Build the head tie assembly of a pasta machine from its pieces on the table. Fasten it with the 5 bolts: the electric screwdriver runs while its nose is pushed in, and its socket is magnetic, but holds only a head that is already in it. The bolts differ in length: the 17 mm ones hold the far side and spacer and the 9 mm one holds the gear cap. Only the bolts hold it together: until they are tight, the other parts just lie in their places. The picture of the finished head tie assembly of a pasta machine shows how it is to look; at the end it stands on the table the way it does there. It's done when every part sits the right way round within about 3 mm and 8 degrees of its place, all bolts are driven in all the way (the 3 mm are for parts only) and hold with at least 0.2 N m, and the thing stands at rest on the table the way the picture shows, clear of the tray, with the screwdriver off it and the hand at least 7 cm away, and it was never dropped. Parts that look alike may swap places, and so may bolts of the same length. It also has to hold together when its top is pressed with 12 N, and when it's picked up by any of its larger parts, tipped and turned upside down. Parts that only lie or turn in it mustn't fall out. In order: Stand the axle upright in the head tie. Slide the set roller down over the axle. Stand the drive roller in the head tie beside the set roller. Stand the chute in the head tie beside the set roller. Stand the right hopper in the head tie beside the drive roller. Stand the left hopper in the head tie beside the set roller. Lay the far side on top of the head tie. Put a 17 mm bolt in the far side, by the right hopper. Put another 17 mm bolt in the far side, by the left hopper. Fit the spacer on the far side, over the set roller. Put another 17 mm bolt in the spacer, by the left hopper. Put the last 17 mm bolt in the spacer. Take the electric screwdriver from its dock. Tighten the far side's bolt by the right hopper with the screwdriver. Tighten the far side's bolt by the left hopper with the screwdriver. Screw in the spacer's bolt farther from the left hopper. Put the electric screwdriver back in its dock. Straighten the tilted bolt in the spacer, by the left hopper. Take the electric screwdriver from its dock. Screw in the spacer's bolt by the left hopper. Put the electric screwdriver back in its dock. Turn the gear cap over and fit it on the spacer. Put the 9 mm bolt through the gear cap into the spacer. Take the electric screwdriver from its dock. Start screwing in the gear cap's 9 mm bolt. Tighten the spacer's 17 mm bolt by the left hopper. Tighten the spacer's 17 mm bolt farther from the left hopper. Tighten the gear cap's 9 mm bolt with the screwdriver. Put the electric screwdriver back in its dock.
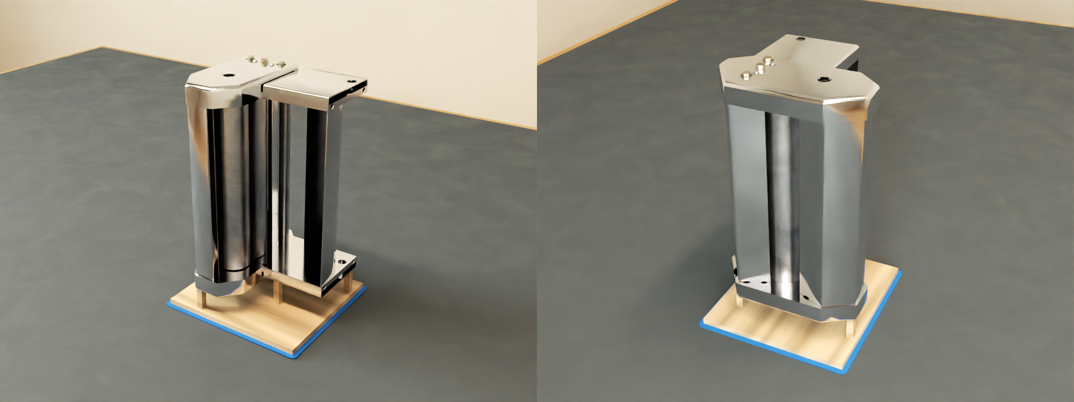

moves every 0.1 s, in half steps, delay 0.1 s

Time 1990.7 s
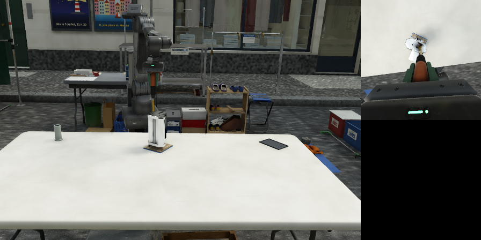C518 R466594701500600502400499503030e446514788

R500510504
hold
R500500502
hold
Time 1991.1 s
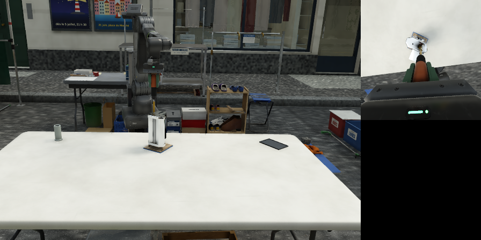C518 R466596701500600502400500503030e446514788

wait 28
R500498504
R500500504498500502500
R500502504
R500502504
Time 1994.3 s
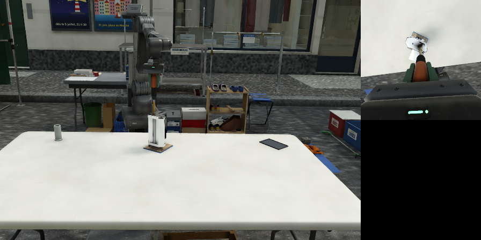C518 R466596702500600501400500503030e446514788

R500502502
R500502502
R500498502
hold
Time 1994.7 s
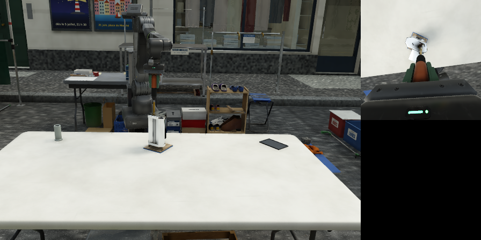C518 R467597702499600501400499503030e446514789

hold
hold
hold
hold
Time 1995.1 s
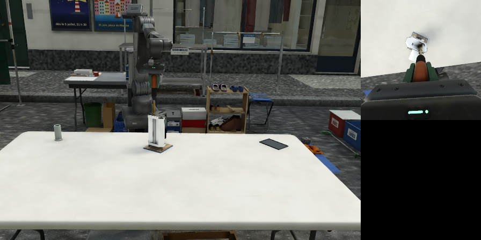C518 R467597702499600501400499503030e446514789

hold
hold
hold
hold
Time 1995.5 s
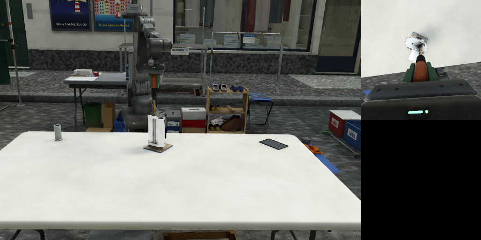C518 R467597702499600501400499503030e446514789

hold
hold
hold
hold
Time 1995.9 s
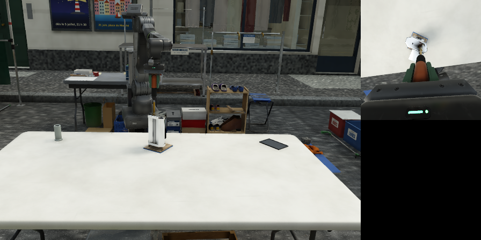C518 R467597702499600501400499503030e446514789

hold
hold
hold
hold
